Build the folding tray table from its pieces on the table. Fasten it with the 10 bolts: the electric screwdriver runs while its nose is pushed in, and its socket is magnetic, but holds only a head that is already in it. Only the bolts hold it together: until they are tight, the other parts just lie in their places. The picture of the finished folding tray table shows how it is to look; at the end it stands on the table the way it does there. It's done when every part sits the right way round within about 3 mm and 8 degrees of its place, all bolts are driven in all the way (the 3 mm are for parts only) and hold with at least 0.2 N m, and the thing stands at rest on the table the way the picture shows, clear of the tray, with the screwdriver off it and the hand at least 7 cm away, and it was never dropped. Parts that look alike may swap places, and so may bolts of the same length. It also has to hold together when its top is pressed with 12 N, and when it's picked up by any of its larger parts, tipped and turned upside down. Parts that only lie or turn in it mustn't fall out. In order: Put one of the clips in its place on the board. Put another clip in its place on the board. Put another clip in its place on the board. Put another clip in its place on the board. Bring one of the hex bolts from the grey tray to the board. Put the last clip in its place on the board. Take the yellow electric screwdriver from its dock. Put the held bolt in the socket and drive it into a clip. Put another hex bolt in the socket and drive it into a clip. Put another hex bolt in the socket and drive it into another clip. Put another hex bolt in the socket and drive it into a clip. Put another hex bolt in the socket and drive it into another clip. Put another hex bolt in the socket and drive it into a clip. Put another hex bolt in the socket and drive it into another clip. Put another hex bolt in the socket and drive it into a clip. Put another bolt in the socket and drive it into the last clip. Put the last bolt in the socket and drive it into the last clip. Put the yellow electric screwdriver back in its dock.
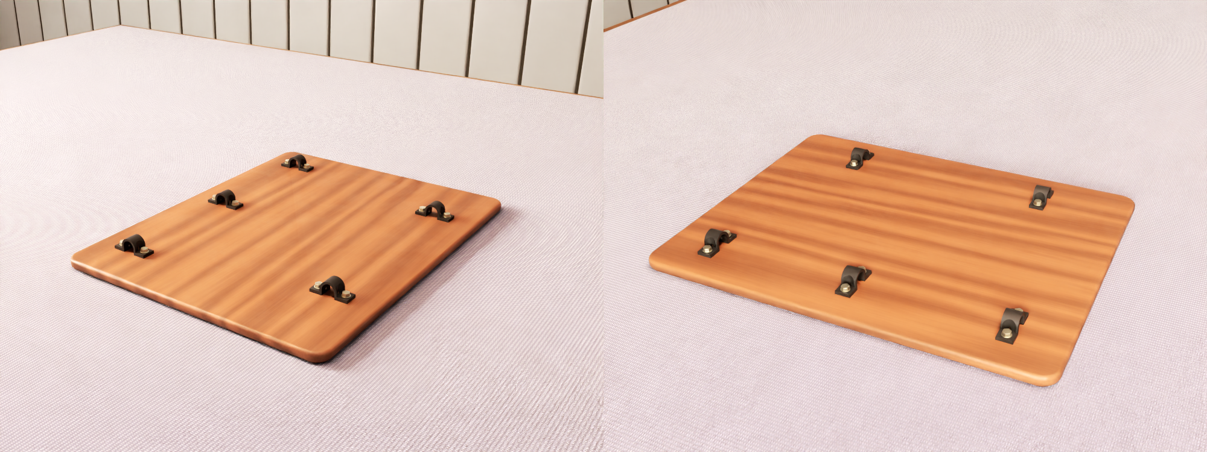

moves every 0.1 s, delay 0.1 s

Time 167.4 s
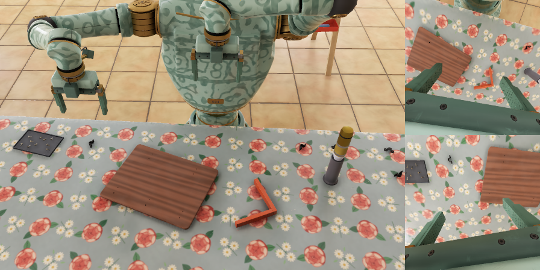C544 R414684465500600500600500492110e378652523 L509668480500600501600500491110e581607479

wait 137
R500499501 L501499501
R499498504500497500500 L505498501500501500500
R497497507500494499483 L511495501500502500500
R492502514499486497500 L523495502500505500500
R488511522499477496464 L535498502500509500500
R486523526498471495500 L543503503500513500500
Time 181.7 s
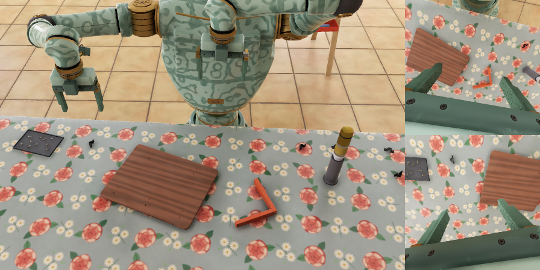C544 R413684468502600500600498503093e377653527 L515667480500600501599500488110e587607480

R486534526498468494489 L547509503500516500479
R486540526497466494500 L549513502500517499500
R487542525496465495500 L549516501500518499460
R487542524495465495500 L549517501500518499460
R488543523494465494500 L549517502500518499460
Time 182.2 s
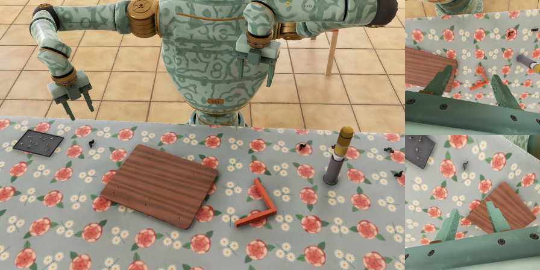C544 R405702482513599499581490558052e374655550 L539671480499600500592501460068e612618483

R488544521493465494500 L549518502500518499500
R489545519492465495500 L549519502500518499500
R491546516492468495500 L549520502500518498500
R493546514492472495500e501505505 L548521503500518498500
R494541510494479497500 L547522503501518499500
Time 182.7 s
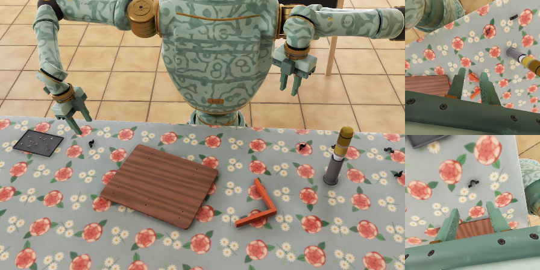C544 R400727492524597498530494595052e375653562 L565681481499600500574500432028e635636497

R497535506496487499500 L547522503501518499500
R499524503498494500500 L547522502500518499500
R500514502 L546523502500518499500e516523550
R500506500 L547523502500518499500
L548523502499518499500
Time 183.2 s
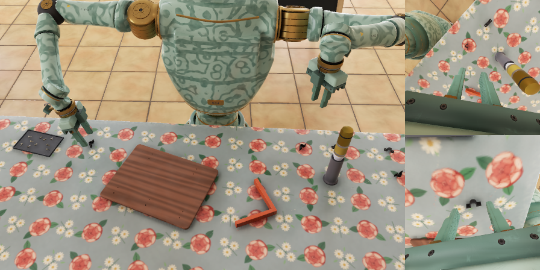C544 R398743495527596498509500600052e374655559 L590693482499600501547501412028e649653521

L548524502499518499500
L547524502500518499500
L546524501500518499500
L545524501500518499500
L545525501500518499500
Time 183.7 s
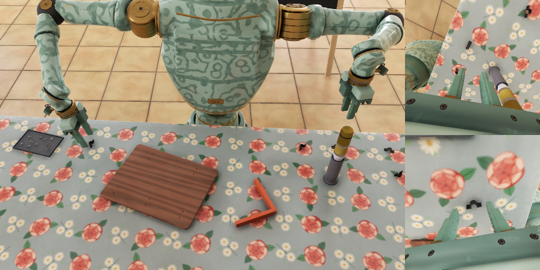C544 R398744495527596497509500600052e374655559 L614706482499600501516501401028e650662544

L546526502499518499500e495517521
L546527502499518499500
L545527501500518499500e495518512
L544527501500517499500
L542529502499516499500e495516505
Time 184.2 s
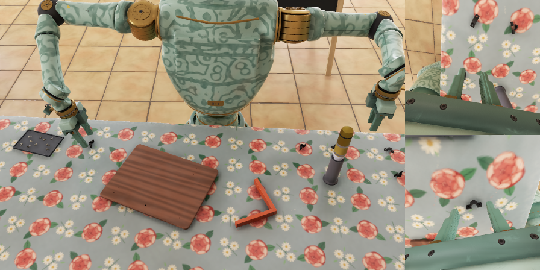C544 R398744495527596497509500600052e374656560 L638720482499600501483501401028e648670554

L540532501499514499500
L536534501499510499500
L529534502500506499500e497514498
L521531501
L512523500
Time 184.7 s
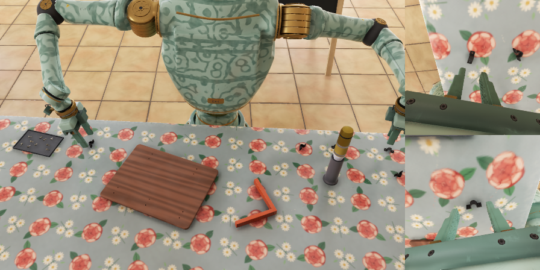C544 R398744495527596498509500600052e374655559 L657737483499600501462501407028e647677554

L505514501
L501506500
L500502500
hold
hold
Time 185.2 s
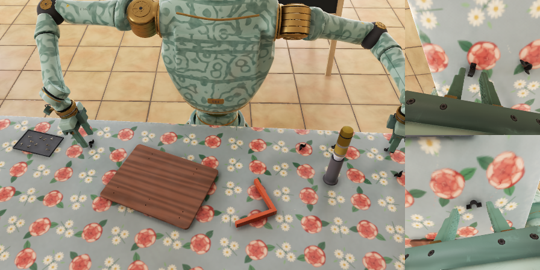C544 R398744495527596497509500600052e374655559 L660744483499600501462501407028e646678553

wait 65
R500502501 L499502501500501500500
R499504502500501499500 L499504502500502500500
R500507502500502499500 L499507501500503500500e498506501
R500509502500502500500 L499509501500503500500
R501508501 L500509501
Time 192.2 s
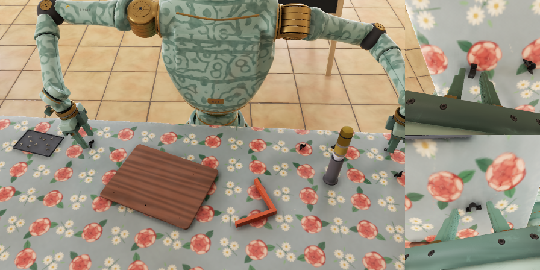C544 R398746496528596497511500599052e374655559 L660747484500600501459501409028e646679553

R501506500500501500496 L500506500499500500495
R501504500 L500503500
R500502500 L500502500500500500500
hold
hold
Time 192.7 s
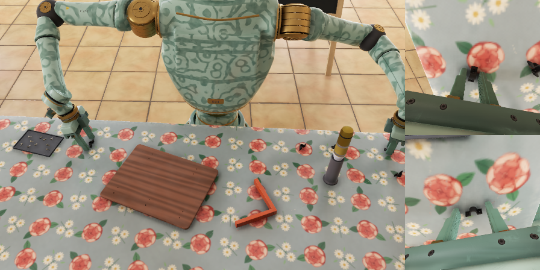C544 R398749496528596497512500599048e374656557 L660749484500600501459500409023e646681553

hold
R500500501500500500489 L500499500500500500486
hold
hold
hold
R500499500500500500494 L500500501500500500495
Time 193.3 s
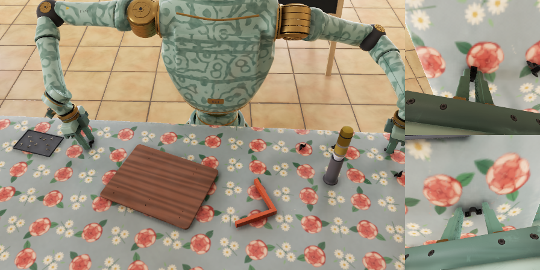C544 R398749496528596497512500599037e374656557 L660749484500600501459500409011e646680553

L500500501500500500494
R500500500
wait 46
L499498500
L499493500
L497485500
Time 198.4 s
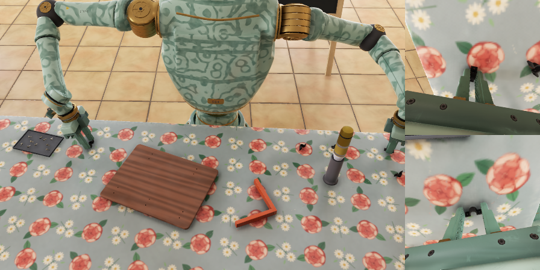C544 R398749496528596497512500599032e374656557 L660749484500600501459500409011e646680553

L493475499500499500500e501494503
L486468498500496500500
L476463497500493500500e503488502
L469462496501491500500
L464464495501489501500
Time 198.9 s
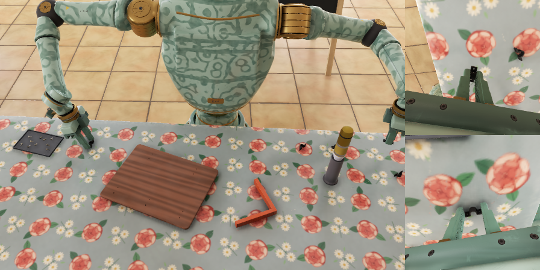C544 R398749496528596497512500599032e374656557 L653735483500600500464500407011e646676555

L461466495501487501500e505485492
L460467495501487501500
L459468494500487501500
L457471494500487501500
L456472494501487501500e505485476
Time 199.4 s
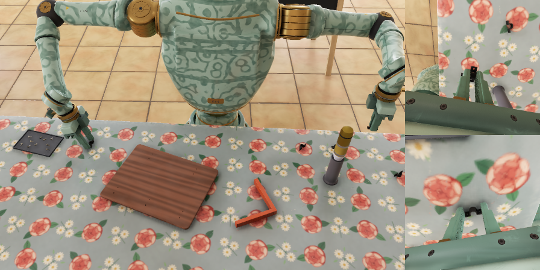C544 R398749496528596497512500599032e374656557 L633717480500600500485500401011e649667551

L455474493501487501500
L454476493501487501500
L453477494500487501500
L452479493500487501500
L451483493500487501500
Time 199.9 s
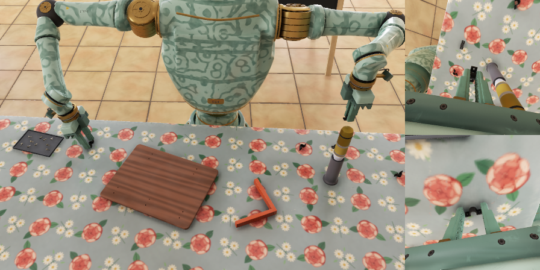C544 R398749496528596497512500599032e374656557 L609703477500600500509500400011e651659536

L451486493501486501500
L449488493501486501500
L448491493500487501500e482477449
Re500502502 L447494493500487501500
L448497494500487501500e472477451
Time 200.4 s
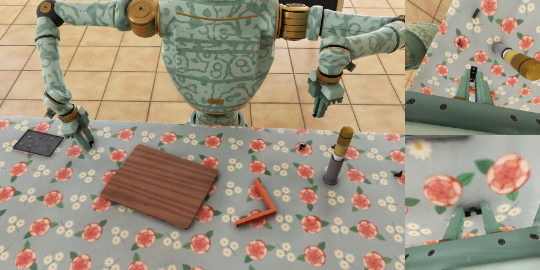C544 R398749496528596497512500599032e374656557 L583696473501600501533501406011e645649510

L448501494500487501500
L448503493499487501500
L448508493500487501500
L449510492500487501500
L450513492500486501500
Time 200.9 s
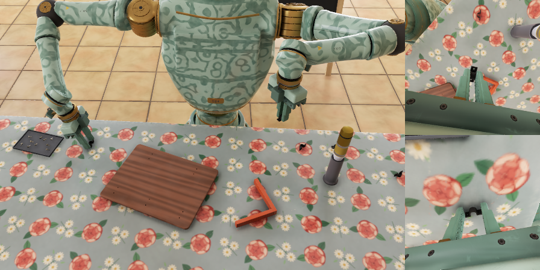C544 R398749496528596497512500599032e374656557 L556697470501600501555500416011e626639485

L451515493499486501500
L452518493499487501500
L453521493499487501500
L454523493500487501500
L455525494500487502500
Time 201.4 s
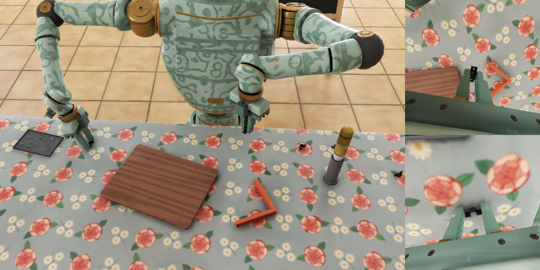C544 R398749496528596497512500599032e374656557 L530706466501600501573500432011e601638468

L456527494499487502500
L457529494499487501500
L458531494499488501500
L460533494499490501500
L463535495499492501500
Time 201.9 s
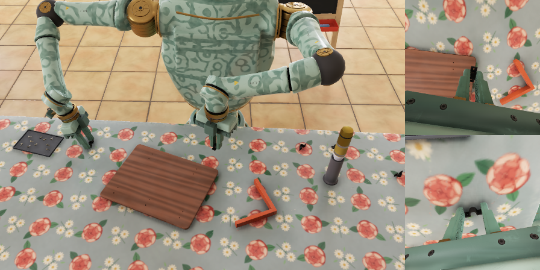C544 R398749496528596497512500599032e374656557 L507721463500600501587500451011e576646462

L469535496499495501500
L477533497
L486527497499499501500
L494518498
L499510499
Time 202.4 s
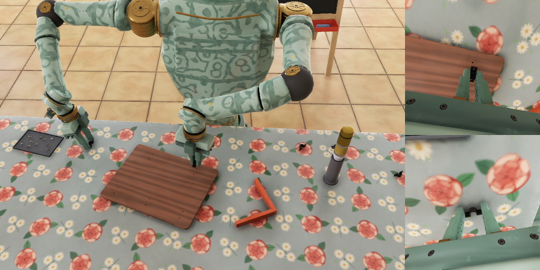C544 R398749496528596497512500599032e374656557 L492739462500600501591500458011e561659462

hold
hold
hold
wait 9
L500502501
L500507501
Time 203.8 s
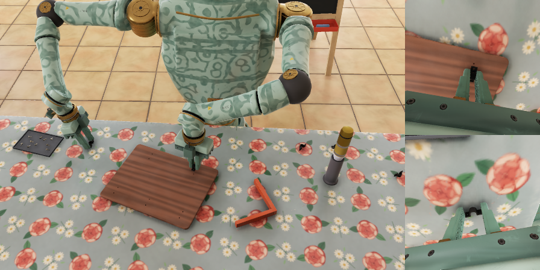C544 R398749496528596497512500599032e374656557 L492741461500600500591501458011e560661462

L500510501
L500511500
L500509500
L500506500
L501503500
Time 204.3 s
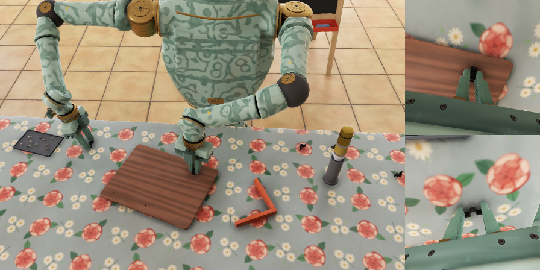C544 R398749496528596497512500599032e374656557 L492746461500600501591501458011e559664463

L501501501
hold
hold
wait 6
L500500500500500500515
L500500500500500500509
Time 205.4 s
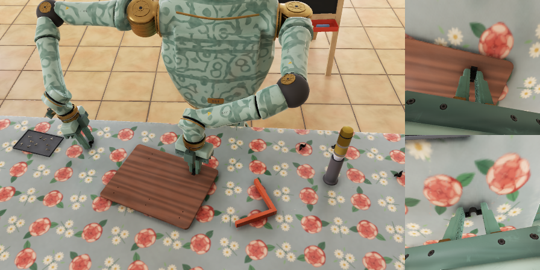C544 R398749496528596497512500599032e374656557 L492747461499600500591501458011e560665463

hold
hold
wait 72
R500498500 L501499501
R500494500 L501495501
R501488500500500501500 L502488501
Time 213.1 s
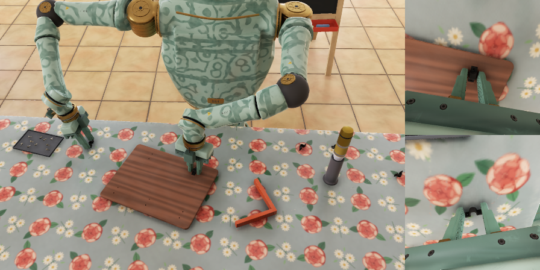C544 R398749496528596497512500599032e374656557 L492747461499600500591501458020e560665463

R503479496501501504500e501500506 L506478502500502500500
R506472491503501508500 L512470504501504500500
R511470482506503514500 L521464508501508500500
R515472475508504519500 L529461510501512500500
R519477468509505523500e502517440 L535464513502516501500
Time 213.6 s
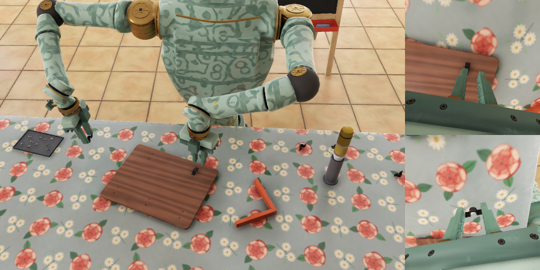C544 R400739493519598500513498599032e374657556 L496737462499600501589501455020e566656461

R521482463509506525500 L538466513503518501506
R522486460508506526500e519516417 L540468513503519501500
R523491460507505527500 L543471514502519500524
R524492458507505527500 L544471513502519501500
R525494460506505527500 L544472513502519501508
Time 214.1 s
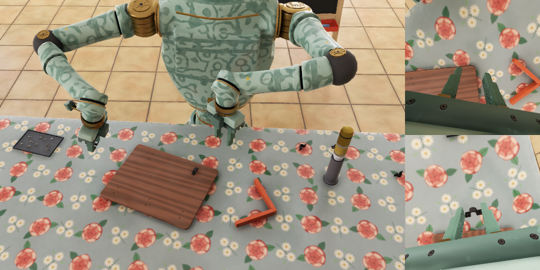C544 R411729473474595517528490596032e380665519 L517717469498600504568505427044e589645464

R526498460505504527500 L545474513502519501500
R525503460505503526500e570486433 L547475512502519501500
R524510463504503525500 L548478511502519502500
R521515467503503522500 L549481510502520502500
R516521477502502514500 L550483508502520502500
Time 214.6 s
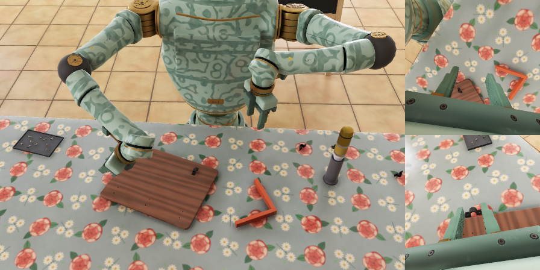C544 R423730451435570531539495592032e413661482 L542703475495600508539509408052e616642476

R510523486501500508500 L550485507502519502500
R504519494 L551488505502519502500
R501512498 L552491504501519502500
R500506500 L553495502501519502500
L552498500501519502500
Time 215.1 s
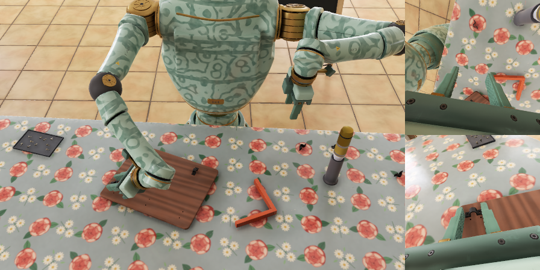C544 R428739444426558534541499591032e431671475 L569696478493599512504513401052e639647499

L552501498501519502500
L552504496501519503500
L552508494501519503500
L551512493501519503500
L550515491500519503500
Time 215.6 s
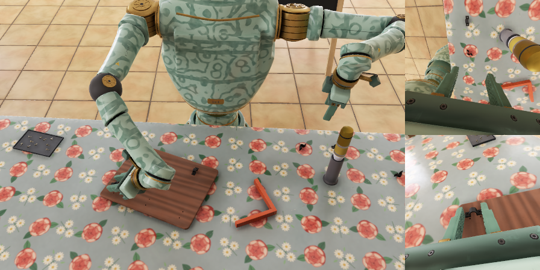C544 R428740444426559533541499591032e430671475 L596697476491598517469513406052e648654520

L550518490500519503500
L549520489500519503500
L547523488500518504500
L545525486500518504500
L545527485500519504500
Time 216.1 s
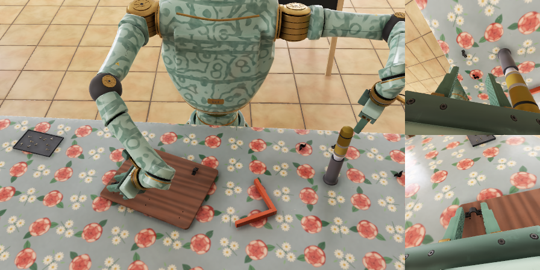C544 R428740444426559533541499591032e430671475 L621707470490597521438510422052e650657528

L543528485499519504500
L542530486499518504500
L540531486499517504500
L539533485499516503500
L536535485499512502500e492504473
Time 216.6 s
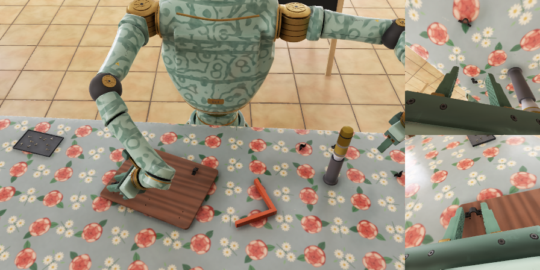C544 R428740444426559533541499591032e430671475 L643722462488596525415503447052e648658520

L532536487499508501500
L525534490
L517531495499502499500
L509522497
L504513499
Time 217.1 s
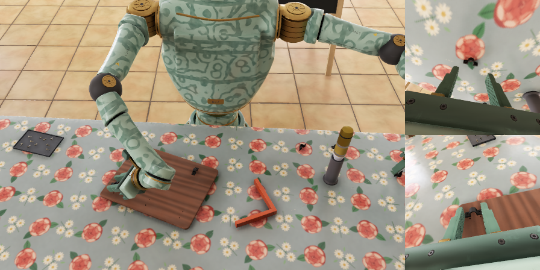C544 R428740444426559533541499591032e430671475 L658740456488596526409499458052e643662506

hold
hold
hold
hold
hold
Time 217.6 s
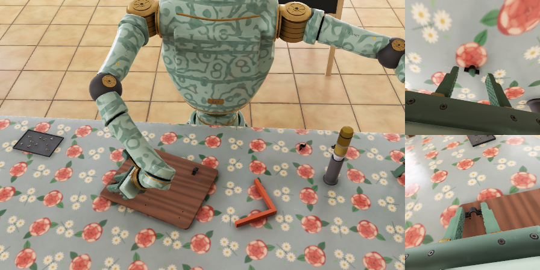C544 R428740444426559534541499591032e430671475 L659744455489596525409500459052e643664505

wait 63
R500500501 L500500500
R499504501 L500502500
R499509501 L500504501
R500510500 L500507501
R500509500 L500509501
R500507500 L500508500
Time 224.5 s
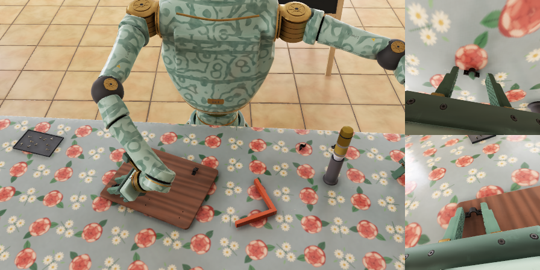C544 R428743444426559534541499591032e431674476 L659746455488596525409500458052e642665504

R500505501 L500506500500499500496
R500503501 L500503501
R500502500 L500501501500500500489
R500502500
R500503500 L500500500
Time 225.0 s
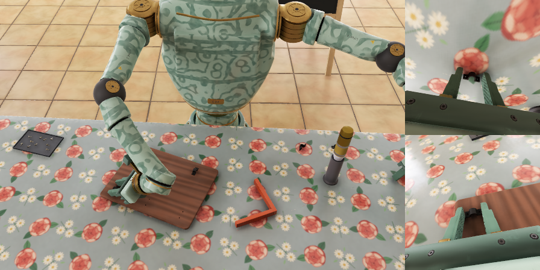C544 R428745444426559533541499591032e432676476 L659749455488596525409500458037e641666503

hold
hold
R500503501500500499500 L499499500500500500494
hold
hold
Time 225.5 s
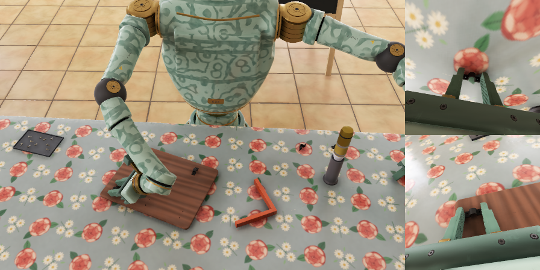C544 R428745444426558533541500591032e433676476 L659749456488596525409500458032e641666503

hold
hold
hold
hold
hold
L500500500
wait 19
R500502501
R500501501500500499514
hold
R500500500
hold
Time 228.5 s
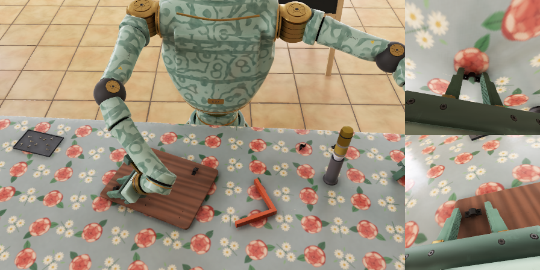C544 R428745444426559533541500591046e432676476 L659749456488596525409500458032e641666503

hold
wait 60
R501498500 L500496500
R502494499 L500492500
R503487500499500499500 L496483502500499500500
R503479502499500496524 L491474505500498500500
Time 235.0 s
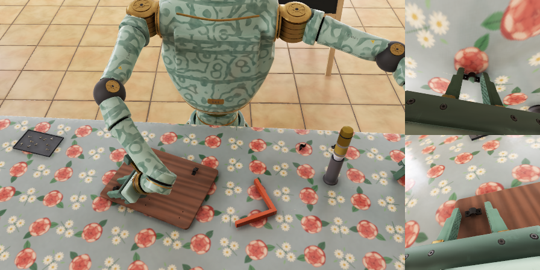C544 R428744443426559533541500591046e432675476 L659747455488596525409500458032e642666504

R498473510497500491500 L482467509501493499500
R493471520494500486540 L473465512502487499500
R488475530492501481538 L466465515504481499500
R484481538491501478510e427487544 L462466517505476498500
R482487542491501476500 L459468517506474498500
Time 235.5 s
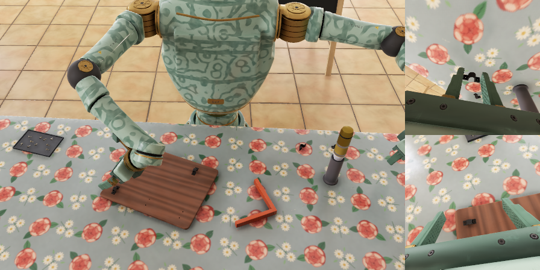C544 R427732451439575527540500591108e412661482 L648731460486596525418503442032e647659516

R482491544490501476500 L457470518506473498500
R482494545490501476500 L456472518507473498500
R482495545491500476500 L456473518507473498500
R482496544491500477500 L455474517508473498500
R482498542492500480500 L454475517508474498500
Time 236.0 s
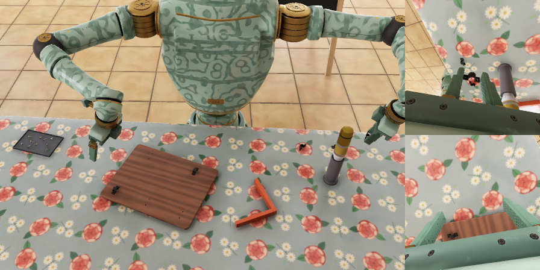C544 R418727474478597510540500591109e380662519 L626716469479594526455514412032e650657527

R485500534494500486500 L453477516509474499500
R489501524497501492500 L453478516509474499500
R494501513499501496500 L452480514510474498500
L451481514510474498500
R499500501 L450483513510474498500
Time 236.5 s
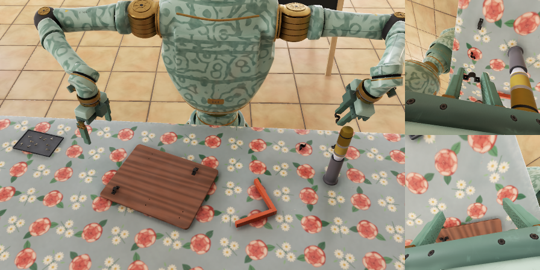C544 R412727489500600500541500591109e374658550 L601703478471592527501529404032e650656528

L450485512511474498500
L449488511511474498500e495493478
L448490511511475498500
R500500501 L447491510512475498500e492491471
Re500503501 L447494508512475498500
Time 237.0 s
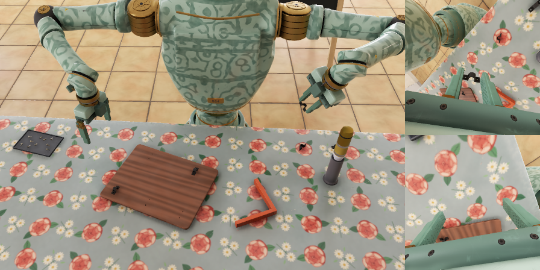C544 R411726489500600500541500591109e374657550 L575696484464589528546543422032e648654518

L447495507512475498500e486489464
L446497506513475498500
L446498505513476498500
L446502505513476498500
L446505502513476498500
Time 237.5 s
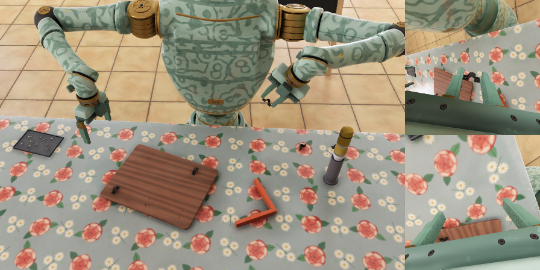C544 R411727489500600500541500591109e374658550 L550694488457585529574552457032e638648498

L446507501514476498500
L447509500515476498500
L448511498515476497500
L448512497515476497500
L447514497515477498500
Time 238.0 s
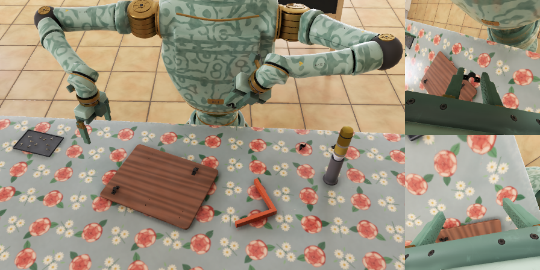C544 R411727489500600500541500591109e374658550 L519699488450581530586550511032e618645477

L448517496515477498500e452498476
L450519495516477497500
L451520494516478497500
L451522493516478497500
L452523492517478497500
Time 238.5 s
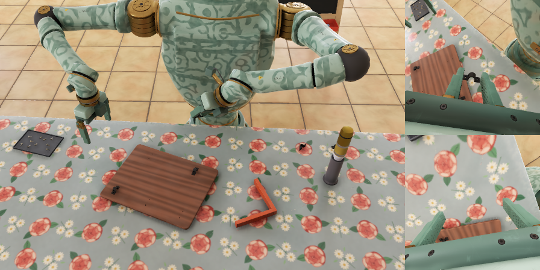C544 R411727489500600500541500591109e374658550 L492708486443576531575534557032e592645464

L453524492517478497500
L454526492516479497500
L456528491515482497500
L458530491512486498500
L461532491507490499500
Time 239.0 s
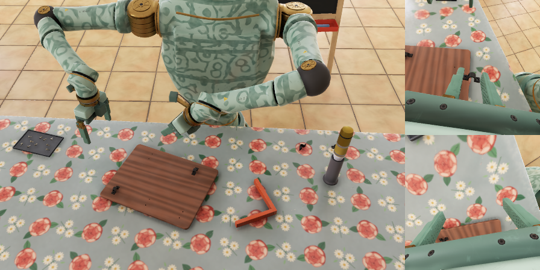C544 R411727489500600500541500591109e374658550 L467722482437571531550507586032e569655461

L467532493503494500500
L476531496
L486524498
L493515499
L498508499500499500500
